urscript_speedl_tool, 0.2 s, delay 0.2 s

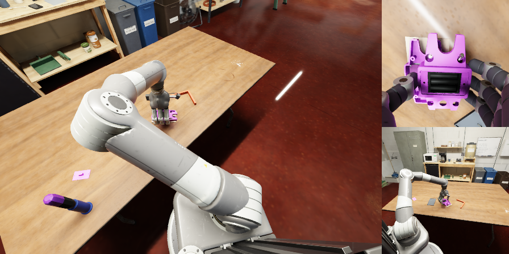R -154 681 552, 0 100 -1, 2 -1 -100, 76, tips 0 -53 175, 30 45 178, 0 46 178, -30 45 178. Base. Camera 748, 0 82 57, 100 0 0

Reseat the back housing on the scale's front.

speedl(in_tool([0.000, 0.000, 0.000, 0.00, 0.00, 0.00]), a=5)
rq_move(152)
set_thumb([0.000, 0.000, 0.000])
set_index([0.000, 0.000, 0.000])
set_middle([0.000, 0.000, 0.000])
set_ring([0.000, 0.000, 0.000])
set_base([0.000, 0.000, 0.00])
